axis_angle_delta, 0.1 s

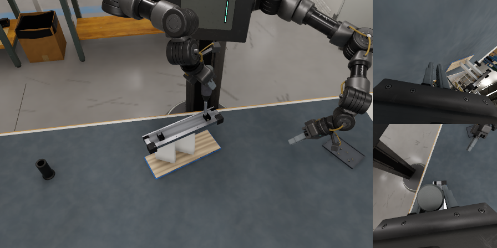R 506 28 367, -35 37 -86, 71 71 1, 37. L 513 387 85, 4 -67 -74, 49 -63 60, 9. Base. Camera 1267 30 1099, -62 -6 -78, -10 99 1

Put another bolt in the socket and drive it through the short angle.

right position: 0.0 0.0 0.1; gripper: 2.7
left position: 0.5 3.2 -0.1; rotation: 0.30 0.58 0.76 17.6; gripper: 0.9
base: 0.0 0.0 0.0
